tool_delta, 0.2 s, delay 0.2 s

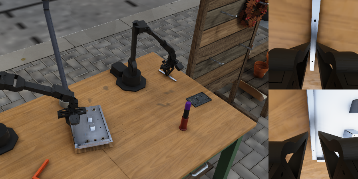R -250 1345 1335, 0 100 1, 95 0 31, 23. L 334 1418 1949, 0 100 1, 73 0 68, 11. Camera 2194, 4 63 78, 100 -7 0

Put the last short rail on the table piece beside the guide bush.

R489484479500500504500 L486493476501500496490
